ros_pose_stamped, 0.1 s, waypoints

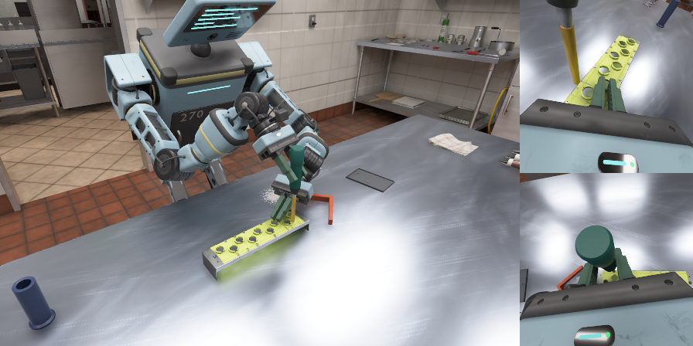R 690 -44 214, 71 14 -69, 19 -98 0, 29. L 642 -64 65, 31 -84 -45, -94 -34 -1, 7. Base. Camera 1175 -518 601, -70 52 -49, 60 80 0
right_pose: {position: {x: 0.6899, y: -0.0439, z: 0.2142}, orientation: {x: -0.915, y: -0.088, z: -0.393, w: 0.038}}
right_gripper: {position: 0.0295}
left_pose: {position: {x: 0.6422, y: -0.0636, z: 0.0648}, orientation: {x: 0.696, y: -0.490, z: 0.431, w: 0.299}}
left_gripper: {position: 0.0070}
base: {forward: 0.0000, left: 0.0000, turn_left: 0.000}

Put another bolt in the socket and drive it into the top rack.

right_pose: {position: {x: 0.6900, y: -0.0439, z: 0.2142}, orientation: {x: -0.915, y: -0.092, z: -0.391, w: 0.042}}
right_gripper: {position: 0.0000}
left_pose: {position: {x: 0.6418, y: -0.0630, z: 0.0590}, orientation: {x: 0.701, y: -0.492, z: 0.422, w: 0.296}}
left_gripper: {position: 0.0085}
base: {forward: -0.0002, left: 0.0003, turn_left: 0.000}
